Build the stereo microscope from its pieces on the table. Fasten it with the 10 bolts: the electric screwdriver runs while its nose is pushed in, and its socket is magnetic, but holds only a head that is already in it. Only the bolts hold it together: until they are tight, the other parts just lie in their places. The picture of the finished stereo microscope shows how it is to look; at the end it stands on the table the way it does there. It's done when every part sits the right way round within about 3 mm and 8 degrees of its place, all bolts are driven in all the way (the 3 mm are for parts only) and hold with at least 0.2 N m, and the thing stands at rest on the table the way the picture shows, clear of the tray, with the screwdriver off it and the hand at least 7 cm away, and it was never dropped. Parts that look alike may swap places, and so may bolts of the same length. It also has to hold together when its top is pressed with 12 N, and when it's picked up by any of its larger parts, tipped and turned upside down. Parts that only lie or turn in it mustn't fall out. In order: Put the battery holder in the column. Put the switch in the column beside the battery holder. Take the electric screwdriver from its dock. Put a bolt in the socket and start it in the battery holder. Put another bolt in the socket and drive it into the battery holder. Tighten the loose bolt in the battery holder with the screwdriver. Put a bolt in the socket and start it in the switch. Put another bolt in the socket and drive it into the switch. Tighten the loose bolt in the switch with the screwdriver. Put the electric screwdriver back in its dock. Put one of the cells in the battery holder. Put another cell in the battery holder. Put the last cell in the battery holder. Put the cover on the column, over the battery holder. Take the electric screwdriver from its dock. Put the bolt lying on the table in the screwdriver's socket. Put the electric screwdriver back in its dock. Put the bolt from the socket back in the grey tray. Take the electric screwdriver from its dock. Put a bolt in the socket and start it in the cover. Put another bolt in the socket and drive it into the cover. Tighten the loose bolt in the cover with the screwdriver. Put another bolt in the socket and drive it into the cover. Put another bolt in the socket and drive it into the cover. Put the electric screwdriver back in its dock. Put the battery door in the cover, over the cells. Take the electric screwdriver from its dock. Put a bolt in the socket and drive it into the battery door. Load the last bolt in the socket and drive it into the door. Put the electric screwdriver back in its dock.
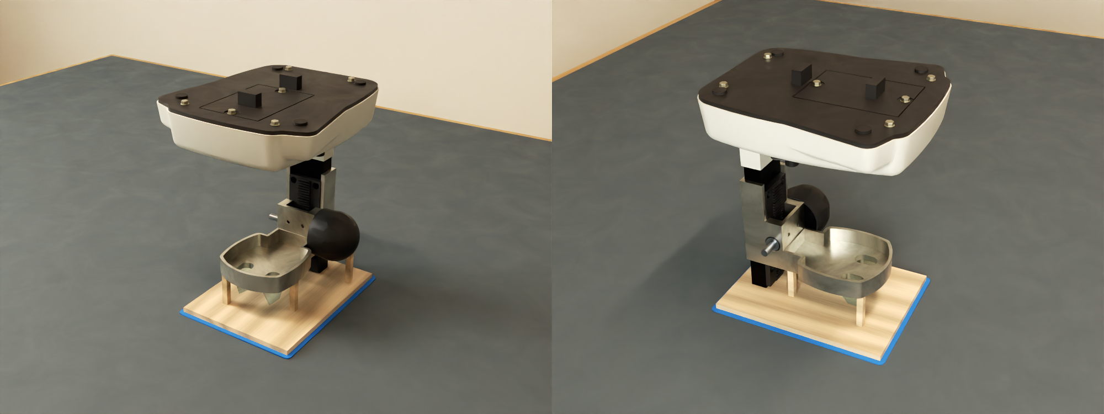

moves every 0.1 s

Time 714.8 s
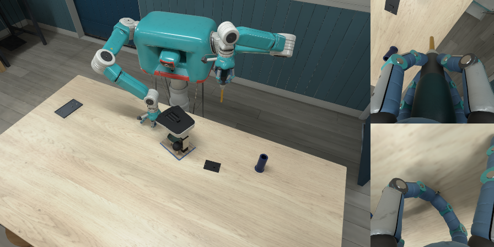C547 R452763494500600501522499598000t500496610i585500617m500506611r414500617e397665510 L539665471501600500421501562022t500517623i517500623m500481623r481500623e603638492

R484479520i497500502r503500502 Lt499476485i469502477m495532479r534502477
R478480525i496500502r501500501 Lt499476485i469502477m495532479r534502477
R475480527 Lt499476485i469502477m495532479r534502477
R474482528500499500500 Lt499476485i469502477m495532479r534502477
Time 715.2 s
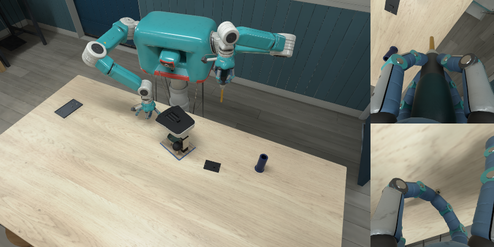C547 R443755504500600500521500598000t500496610i581500619m500506611r415500618e387656513 L538665471501600500421501562022t500517623i517500623m500481623r481500623e603638492

R476484525499495499500i497500501e476482513 Lt499476485i469502477m495532479r534502477
R484485515498483496500i496500502 Lt499476485i469502477m495532479r534502477
R492486505496470493500i496500502 Lt499476485i469502477m495532479r534502477
R497488498494461491500i497500502e484487513 Lt499476485i469502477m495532479r534502477
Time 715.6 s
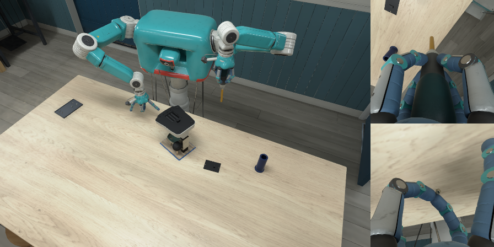C547 R436749511506600498497502600000t500496610i577500621m500506611r416500618e377649519 L539666471501600500421501562022t500517623i517500623m500481623r481500623e603636493

R500487493491457490500i498500501 Lt499476485i469502477m495532479r534502477
R502487491488455490500e488485512 Lt499476485i469502477m495532479r534502477
R502486490485455490500 Lt499476485i469502477m495532479r534502477
R501488491484455491500e492486510 Lt499476485i469502477m495532479r534502477
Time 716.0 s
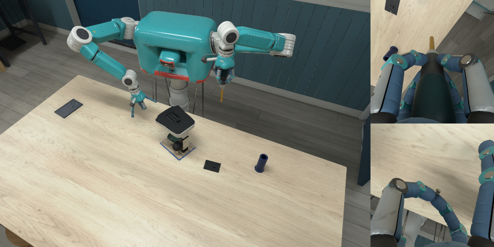C547 R437744507525596491439523575000t500496610i575500622m500506611r416500618e372643524 L538665471501600499421501562022t500517623i517500623m500481623r481500623e603638492

R501489491482456492500 Lt499476485i469502477m495532479r534502477
R502489491479457493500e498486506 Lt499476485i469502477m495532479r534502477
R502489491477458494500 Lt499476485i469502477m495532479r534502477
R502488491475459494500m500486489 Lt499476485i469502477m495532479r534502477
